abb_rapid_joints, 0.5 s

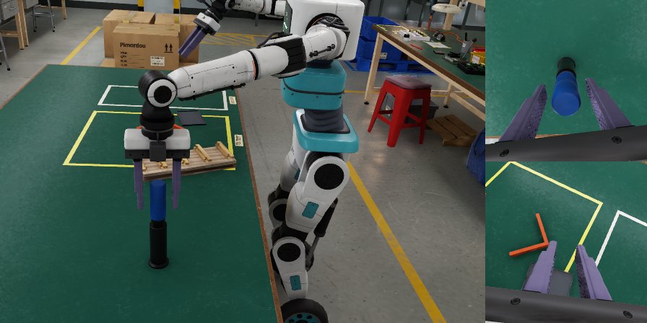R joints 58 74 -54 126 -111 63 27, 503 -252 264, 59 27 -76, 42 -91 0, 30. L joints 99 65 -118 40 -72 80 -107, 456 666 171, 1 0 -100, -99 -17 -1, 62. Torso joints 394. Base. Camera 314 1519 724, -4 -89 -46, -100 0 7
T_ROB_R: MoveAbsJ [58.3,73.8,-53.9,126.0,-111.1,62.9,27.4], vmax, fine, tool0;
T_ROB_R: g_MoveTo 29.8;
T_ROB_L: MoveAbsJ [98.9,64.6,-117.5,40.0,-72.3,80.3,-107.2], vmax, fine, tool0;
T_ROB_L: g_MoveTo 62.3;
Set_torso [394.0];
Set_base [0.0,0.0,0.0];

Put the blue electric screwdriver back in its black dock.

T_ROB_R: MoveAbsJ [58.3,73.8,-53.9,126.0,-111.1,62.9,27.5], vmax, fine, tool0;
T_ROB_L: MoveAbsJ [108.6,64.2,-116.3,39.2,-77.5,90.1,-107.0], vmax, fine, tool0;
Set_base [-0.1,0.0,0.0];
